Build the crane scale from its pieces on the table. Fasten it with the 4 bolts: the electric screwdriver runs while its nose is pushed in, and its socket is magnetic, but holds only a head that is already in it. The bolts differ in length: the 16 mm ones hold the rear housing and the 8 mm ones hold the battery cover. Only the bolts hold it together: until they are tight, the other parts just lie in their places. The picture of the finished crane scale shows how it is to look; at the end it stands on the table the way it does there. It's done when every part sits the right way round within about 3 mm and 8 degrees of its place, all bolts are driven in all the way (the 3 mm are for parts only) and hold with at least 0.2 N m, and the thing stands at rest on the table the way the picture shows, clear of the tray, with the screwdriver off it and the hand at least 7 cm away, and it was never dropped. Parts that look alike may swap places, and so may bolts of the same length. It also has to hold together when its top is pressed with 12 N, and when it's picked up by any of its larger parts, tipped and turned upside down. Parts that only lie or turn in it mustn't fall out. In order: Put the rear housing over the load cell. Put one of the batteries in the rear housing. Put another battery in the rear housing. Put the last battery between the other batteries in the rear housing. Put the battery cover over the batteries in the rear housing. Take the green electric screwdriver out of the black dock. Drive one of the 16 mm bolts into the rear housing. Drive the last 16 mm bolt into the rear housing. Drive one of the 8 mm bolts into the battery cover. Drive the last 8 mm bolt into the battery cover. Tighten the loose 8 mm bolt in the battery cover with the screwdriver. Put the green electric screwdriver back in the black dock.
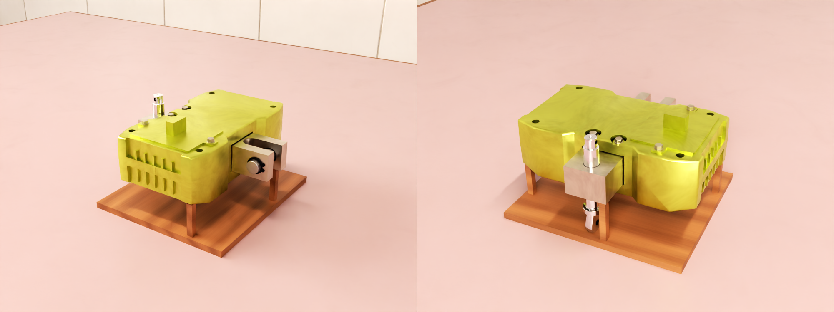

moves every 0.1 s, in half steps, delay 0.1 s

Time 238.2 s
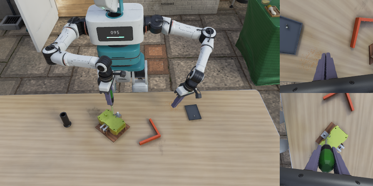C548 R455739452500600499484499401032e387681481 L543775469457590498428465440002e596698540

R506470506 L393484488522460543500
R512470513 L390484491526462542500
R519472519 L391482493528464542500
R522472524 L392484490530468543500e486528477
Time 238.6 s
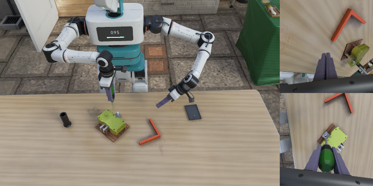C548 R458733454500600499484499401032e388678481 L519772467432573497462461416002e594703536

R524472524 L398486488533470544500
R524472522 L397482487535474544500
R523472520503500501500 L396478489536476541500
R521474519 L398476490536480539500
